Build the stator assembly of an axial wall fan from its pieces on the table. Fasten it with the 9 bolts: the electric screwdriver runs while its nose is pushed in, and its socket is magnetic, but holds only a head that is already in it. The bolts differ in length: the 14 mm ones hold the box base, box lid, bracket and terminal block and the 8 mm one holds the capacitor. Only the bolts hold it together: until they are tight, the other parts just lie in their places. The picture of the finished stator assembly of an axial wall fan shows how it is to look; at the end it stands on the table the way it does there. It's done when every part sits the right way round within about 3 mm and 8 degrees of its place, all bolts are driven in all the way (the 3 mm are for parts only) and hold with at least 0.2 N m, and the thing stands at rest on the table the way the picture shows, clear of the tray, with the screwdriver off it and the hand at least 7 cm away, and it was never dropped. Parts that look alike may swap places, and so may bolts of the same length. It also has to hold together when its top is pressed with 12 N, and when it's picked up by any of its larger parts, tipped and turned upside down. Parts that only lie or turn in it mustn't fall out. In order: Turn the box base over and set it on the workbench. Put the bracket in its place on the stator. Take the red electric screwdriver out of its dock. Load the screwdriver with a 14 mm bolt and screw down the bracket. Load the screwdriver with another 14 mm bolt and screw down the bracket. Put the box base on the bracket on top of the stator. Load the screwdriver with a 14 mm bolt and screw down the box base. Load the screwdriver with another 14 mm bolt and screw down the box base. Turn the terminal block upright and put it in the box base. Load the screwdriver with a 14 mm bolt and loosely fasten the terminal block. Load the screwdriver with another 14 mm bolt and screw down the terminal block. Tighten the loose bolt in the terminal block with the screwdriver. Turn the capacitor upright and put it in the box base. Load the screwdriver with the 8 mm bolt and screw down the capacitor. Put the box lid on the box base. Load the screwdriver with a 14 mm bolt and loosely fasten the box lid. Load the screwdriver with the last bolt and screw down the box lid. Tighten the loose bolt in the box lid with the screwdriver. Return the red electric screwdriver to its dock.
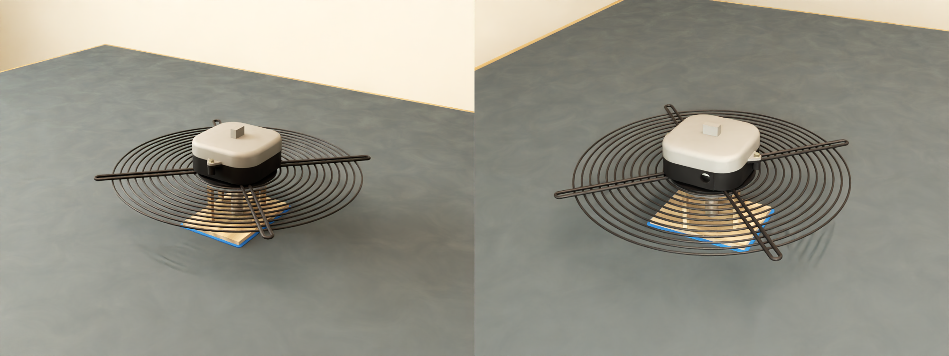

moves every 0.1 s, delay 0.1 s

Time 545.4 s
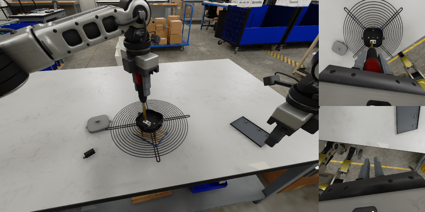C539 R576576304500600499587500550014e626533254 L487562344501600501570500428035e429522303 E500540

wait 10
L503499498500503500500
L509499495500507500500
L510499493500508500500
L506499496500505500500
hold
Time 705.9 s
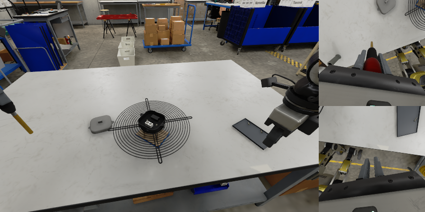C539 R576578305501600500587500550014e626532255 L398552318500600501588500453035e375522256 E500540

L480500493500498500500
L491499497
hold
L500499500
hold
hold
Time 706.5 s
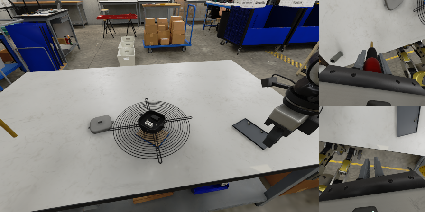C539 R576578305501600500587500550014e626532255 L390552316501600501589500455035e373524251 E500540

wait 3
B500500502
R498500501500499500500 L498499497 B500500508
R494500505500498500500 L494499492500498500500 B500500518
R489500509500497500500 L489499487500496500500 B500500530
R486500511500496500500 L485499483500496500500 B500500541
R485500511500495500500 L485499481500496500500 B500500550
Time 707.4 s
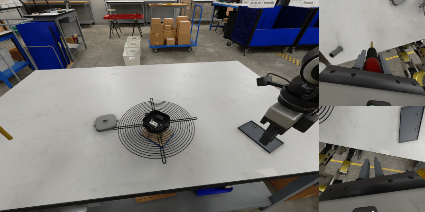C539 R573578307501600500585500552014e625533258 L388552313500600500591500458035e372525247 E500540

R486499510500495500500 L486499481500495500500 B500500558
R487499509500496500500 L488499483500496500500 B500500565
R488500508501497500500 L489499485499497500500 B500500571
R490500507501497500500 L491499487499497500500 B500500575
R492500505500497500500 L493499490500497500500 B500500577
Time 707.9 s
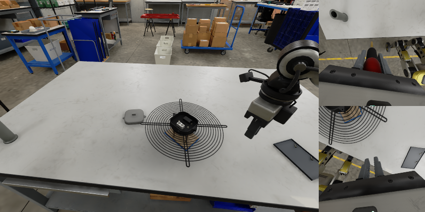C539 R566578313501600500581500559014e620534267 L380552303500600500593500464035e371527238 E500540

R494500503 L495499493 B500500579
R497500502 L497516490493499500500 B500500578
B500500576
R502500499 L501489505504500500500 B500500572
R504500497 L504480511507501501500 B500500567
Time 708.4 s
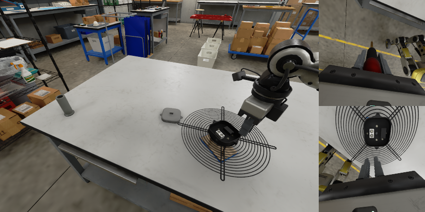C539 R563578314501600499579500561014e619534270 L378556298501600494595497468035e370528235 E500540

R507500495501502500500 L507491510503502501500 B500500560
R509500495500503500500 L508501511500503500500 B500500552
R511500493500503500500 L510500513500503500500 B500500543
R512500491500504500500 L512499515500504500500 B500500533
R514500490500504500500 L513498517500504500500 B500500523
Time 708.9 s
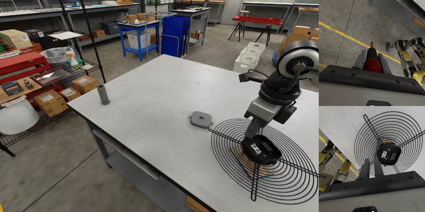C539 R567578312501600500581499558014e621534266 L381552305500600500593500464035e371527240 E500540

R515500489500504500500 L514499518500504500500e504492517 B500500512
R515501488500505500500 L516499519500505500500
R514501489500505500500 L515498517500505500500
R510500493 L510499511500503500500
R504499497500501500500 L505499505
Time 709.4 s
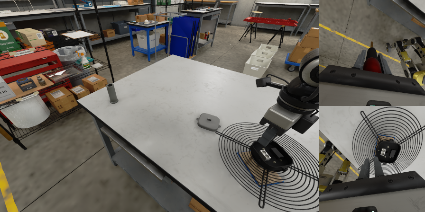C539 R574579306501600500586499551014e625533256 L389552314500600500590500456035e373524249 E500540

R501499498 L502499502
hold
hold
hold
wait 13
R499501502500499500503
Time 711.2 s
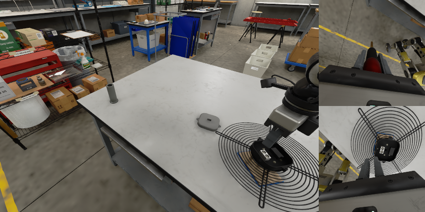C539 R576578305501600500587499550014e626533255 L390552316500600500589500455035e373524251 E500540

R497502508500498500500
R495504517500496500507
R492506528500493500500
R489508537500490500508
R487509543500488500500
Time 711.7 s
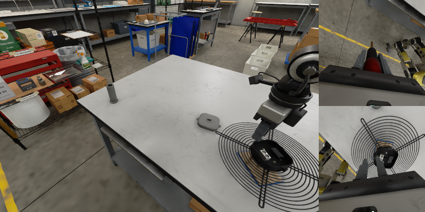C539 R573580314501600500582500557032e623534262 L390552316500600500589500455035e373524251 E500540

R486509546500488500508
R485509547500488500500
R484509548501487500508
R485510548501487500500
R485510547501488500509
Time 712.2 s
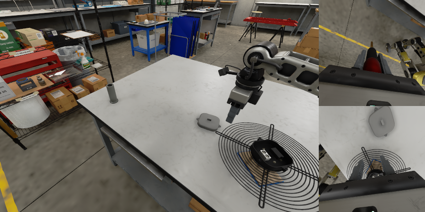C539 R565585339501600499567500575048e609538281 L390552316500600500589500455035e373524251 E500540

R486509546501488500500
R487511542501489500503
R491521533501491500500
R495528522501494500500
R499528510
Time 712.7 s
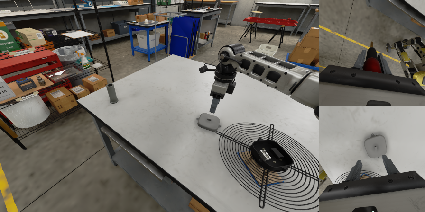C539 R558594360501600498551501586060e590539295 L390552316500600500589500455035e373524251 E500540

R500521503
R500511500
hold
R501500500
hold
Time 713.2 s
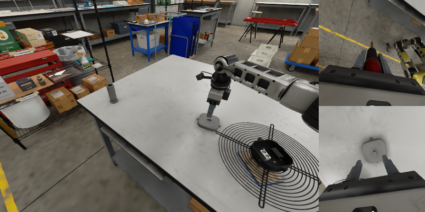C539 R558601362501600499550500587060e587543296 L390552316500600500589500455035e373524251 E500540

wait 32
R500501500500500500488
R500506501500499500500
R501514502500498500473
R502523503500497500500
R503528505500497500500
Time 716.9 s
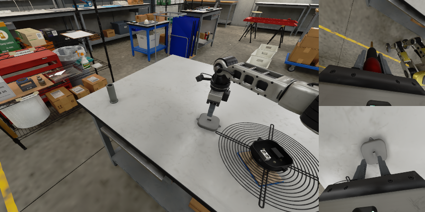C539 R558604362501600499549500587024e586544297 L390552316500600500589500455035e373524251 E500540

R503525503
R502518501
R501509500
hold
hold
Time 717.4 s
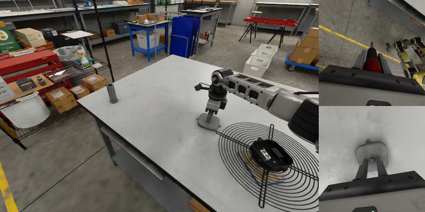C539 R559615364500600499547501589025e583549297 L390552316500600500589500455035e373524251 E500540

hold
R500499500501500500475
hold
R500500500500500500500
hold
hold
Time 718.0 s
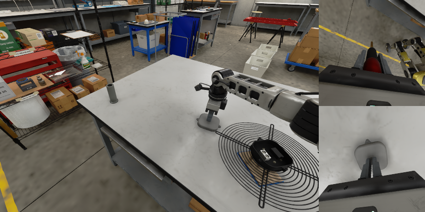C539 R559615364501600500546500589007e583549297 L390552316500600500589500455035e373524251 E500540

hold
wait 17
R500496500
R500489500
R500474499
R501461497
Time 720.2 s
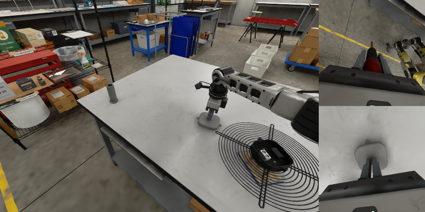C539 R559612363501600500546500589007e584548297 L390552316500600500589500455035e373524251 E500540

R504459490
R507467479499501500500
R510475467499502500500
R511480458499502500500
R512484454499502500500
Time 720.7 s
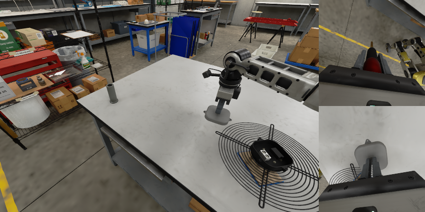C539 R562593353501600500548499588007e596541292 L390552316500600500589500455035e373524251 E500540

R514486453499503500500
R514486453
R513486453499502501500
R512487453499503501500e527490466
R513487453499503500500
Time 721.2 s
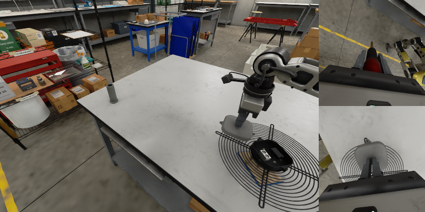C539 R569586328501600500552500586007e614538275 L390552316500600500589500455035e373524251 E500540

R514485455499502500500
R514484458499502500500
R512487467
R508492478499501500500
R504497489
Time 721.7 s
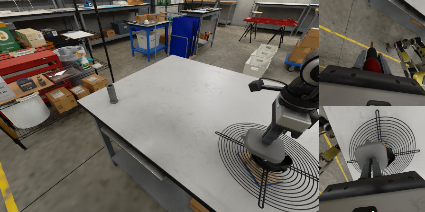C539 R576579307501600500555500584007e625534257 L390553316500600500589500455035e373524251 E500540

hold
hold
R500500500
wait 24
L501499501 B500500497
R503500497500501500500 L504499504500501500500 B500500489
R508500493500503500500 L509499509500503500500 B500500477
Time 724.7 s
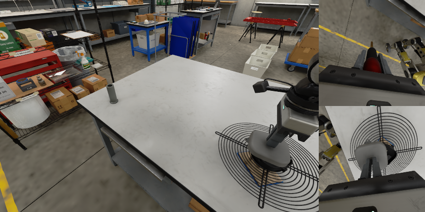C539 R577578305501600499555500583007e626533254 L390553316500600500589500455035e373524251 E500540

R512500489500504500500 L514499514500504500500 B500500466
R514500487500505501500 L517499517500504500500 B500500455
R514500487500505500500 L517499517500505500500 B500500446
R513500488500504500500 L517499515500505501500 B500500438
R511500489500504500500 L515499513500504501500 B500500432
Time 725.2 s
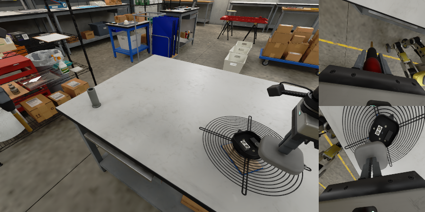C539 R582578299501600499561500579007e629532245 L397553323501600500586499449035e376522259 E500540

R510500490500504500500 L513499512501503500500 B500500427
R508500491500503500500 L511499510501503500500 B500500424
R505500493 L508498507500502500500 B500500422
R504500496500501500500 L505498504500501500500 B500500422
R502500498 L503499502 B500500423
